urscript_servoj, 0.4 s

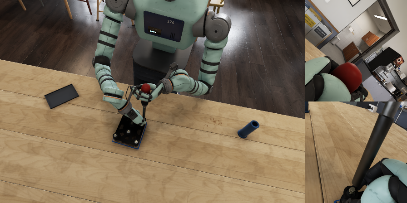R joints 48 14 -28 88 85 -91 28, 487 47 804, -35 26 -90, 61 79 0, 5, tips 13 27 104, 14 50 105, 6 38 53. L joints 26 13 -18 129 37 -48 109, 490 3 1037, 20 -97 14, -98 -20 6, 0, tips 12 -38 101, 18 -39 103, 4 -37 101. Torso joints 191. Base. Camera 846 158 1554, -53 -12 -84, -32 94 7
servoj([0.8414, 0.2383, -0.4849, 1.5308, 1.4802, -1.5828, 0.4895]) # right
rq_move(240) # right
set_thumb([0.013, 0.027, 0.104]) # right
set_index([0.014, 0.050, 0.105]) # right
set_middle([0.006, 0.038, 0.053]) # right
servoj([0.4543, 0.2228, -0.3155, 2.2432, 0.6443, -0.8322, 1.9010]) # left
rq_move(255) # left
set_thumb([0.012, -0.038, 0.101]) # left
set_index([0.018, -0.039, 0.103]) # left
set_middle([0.004, -0.037, 0.101]) # left
set_torso([0.191])
set_base([0.000, 0.000, 0.0000])

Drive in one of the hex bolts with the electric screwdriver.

servoj([0.8401, 0.2375, -0.4851, 1.5305, 1.4792, -1.5816, 0.4876]) # right
rq_move(255) # right
set_thumb([0.015, 0.038, 0.101]) # right
set_index([0.015, 0.040, 0.102]) # right
servoj([0.4573, 0.2253, -0.3154, 2.2447, 0.6466, -0.8383, 1.9025]) # left
set_thumb([0.022, -0.062, 0.088]) # left
set_index([0.015, -0.009, 0.080]) # left
set_middle([0.004, -0.031, 0.097]) # left
set_base([0.000, 0.000, -0.0003])
